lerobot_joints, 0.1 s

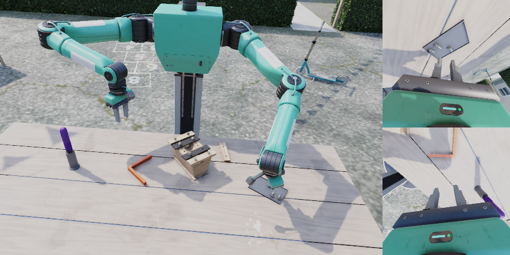R joints 96 56 -106 122 -93 79 5, 483 -250 1011, 0 0 -100, 87 -50 0, 37. L joints 72 34 -92 55 -102 101 128, 644 407 859, -42 28 -86, -89 -32 33, 21. Torso joints 712. Base. Camera 1412 95 1659, -81 -4 -59, -7 100 4
{"right_j1.pos": 96.0, "right_j2.pos": 56.2, "right_j3.pos": -105.6, "right_j4.pos": 121.6, "right_j5.pos": -92.9, "right_j6.pos": 79.1, "right_j7.pos": 5.1, "right_grip.pos": 34, "left_j1.pos": 71.5, "left_j2.pos": 34.3, "left_j3.pos": -91.8, "left_j4.pos": 54.8, "left_j5.pos": -102.2, "left_j6.pos": 100.5, "left_j7.pos": 127.8, "left_grip.pos": 19, "t1.pos": 711.7, "forward.pos": 0.0, "left.pos": 0.0, "turn_left.pos": 0.0}

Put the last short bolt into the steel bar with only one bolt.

{"right_j1.pos": 96.0, "right_j2.pos": 56.2, "right_j3.pos": -105.6, "right_j4.pos": 121.6, "right_j5.pos": -92.8, "right_j6.pos": 79.1, "right_j7.pos": 5.0, "right_grip.pos": 34, "left_j1.pos": 70.3, "left_j2.pos": 31.6, "left_j3.pos": -91.6, "left_j4.pos": 46.6, "left_j5.pos": -103.0, "left_j6.pos": 100.4, "left_j7.pos": 141.5, "left_grip.pos": 19, "t1.pos": 711.7, "forward.pos": 0.0, "left.pos": 0.0, "turn_left.pos": 0.0}
